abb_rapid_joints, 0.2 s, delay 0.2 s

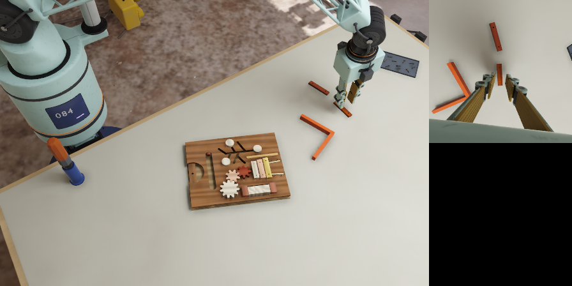R joints -54 64 67 6 44 -120, 611 842 64, -1 13 -99, 19 97 13, 33. Torso joints 155. Base. Camera 1094 -8 1103, -47 29 -83, 54 84 -1
MoveAbsJ [-53.6,63.6,67.0,6.4,44.3,-120.0], vmax, fine, tool0;
g_MoveTo 32.5;
Set_torso [155.0];
Set_base [0.0,0.0,0.0];

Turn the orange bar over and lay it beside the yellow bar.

MoveAbsJ [-55.2,67.4,59.4,0.0,52.9,-124.5], vmax, fine, tool0;
Set_base [0.0,-0.1,0.0];
